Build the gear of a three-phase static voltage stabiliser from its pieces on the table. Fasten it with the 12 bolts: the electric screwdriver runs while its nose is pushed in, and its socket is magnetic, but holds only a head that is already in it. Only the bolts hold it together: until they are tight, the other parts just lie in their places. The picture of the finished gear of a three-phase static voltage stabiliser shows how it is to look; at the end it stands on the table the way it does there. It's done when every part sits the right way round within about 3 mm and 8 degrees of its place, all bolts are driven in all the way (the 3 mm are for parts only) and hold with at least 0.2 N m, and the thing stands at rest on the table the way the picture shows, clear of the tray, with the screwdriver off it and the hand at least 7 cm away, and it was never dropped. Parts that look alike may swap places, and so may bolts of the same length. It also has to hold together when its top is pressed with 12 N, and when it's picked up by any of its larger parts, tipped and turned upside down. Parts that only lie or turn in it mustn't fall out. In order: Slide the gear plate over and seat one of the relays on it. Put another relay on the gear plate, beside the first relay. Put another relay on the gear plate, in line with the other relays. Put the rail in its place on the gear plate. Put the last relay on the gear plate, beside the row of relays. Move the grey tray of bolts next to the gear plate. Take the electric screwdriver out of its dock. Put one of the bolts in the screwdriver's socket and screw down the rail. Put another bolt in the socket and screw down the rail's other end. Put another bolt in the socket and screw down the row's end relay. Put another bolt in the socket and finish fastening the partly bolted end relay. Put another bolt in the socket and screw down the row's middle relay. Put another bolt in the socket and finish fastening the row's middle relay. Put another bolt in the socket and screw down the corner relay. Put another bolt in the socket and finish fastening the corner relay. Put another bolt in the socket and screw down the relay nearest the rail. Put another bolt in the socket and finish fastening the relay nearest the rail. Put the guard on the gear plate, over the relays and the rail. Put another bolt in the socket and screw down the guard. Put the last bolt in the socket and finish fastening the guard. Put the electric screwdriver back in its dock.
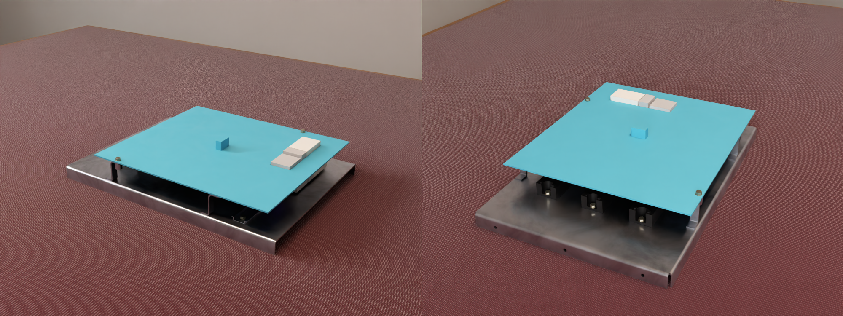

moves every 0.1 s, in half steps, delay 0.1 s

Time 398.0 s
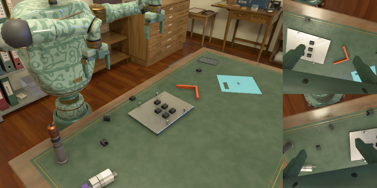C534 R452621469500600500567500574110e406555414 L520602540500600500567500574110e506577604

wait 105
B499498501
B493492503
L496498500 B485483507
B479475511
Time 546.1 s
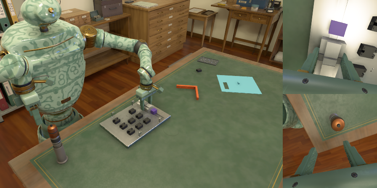C534 R403633403500600500564500423060e335592383 L508686487500600499429499430047e501627560

hold
hold
hold
hold
hold
hold
hold
hold
hold
hold
hold
hold
hold
hold
hold
L500500498
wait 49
R502498500 L500500500500500500514
R506498496 L500500500500500500511
R508498495 L500496500
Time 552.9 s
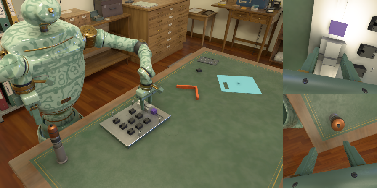C534 R404633403500600500564500423060e335592383 L508686487500600499429500430059e501627559

L500488500
L500472502
L500452502
L504444506500502500503
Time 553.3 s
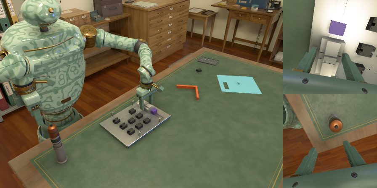C534 R405633402500600500564500423060e336592383 L509682487500600499429500430058e501624560

L515450519500508500500
L529464536500514500504
L542480558500518500500
L551492568502522500500
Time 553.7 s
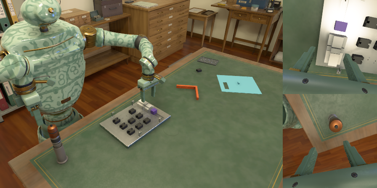C534 R405633402500600500564500423060e336592383 L513672493500600499424500435065e501619567

L555496571502524500500
R500500500 L555496567500526500500
L557498567500526500500
L557498567502524500504
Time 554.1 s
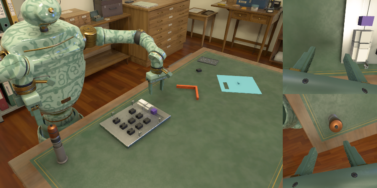C534 R405633402500600500564500423060e336592383 L526672508500600499413499451065e499615577

L553500564502522500500
L542500554500518500500
L529500538500514500500
L516500521500508498500
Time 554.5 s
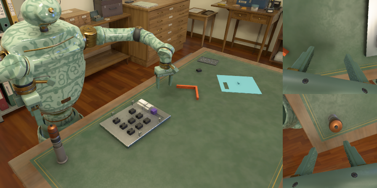C534 R405633402500600500564500423060e336592383 L537672520499600499406499465069e497613581

L505498508
L500498502500500500503
hold
L500500500500500500494
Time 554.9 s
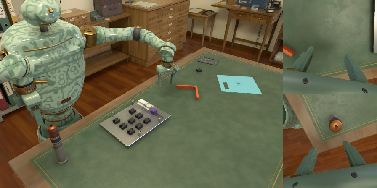C534 R405633402500600500564500423060e336592383 L538672522500600499405499468072e497613582

hold
hold
L498498500
hold
hold
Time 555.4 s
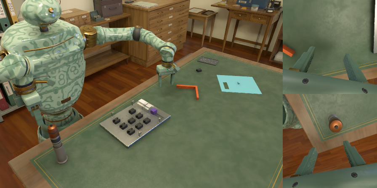C534 R405633402500600500564500423060e336592383 L538672522500600499405499468066e497613582

hold
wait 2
B500503500
B500510500
B500517500
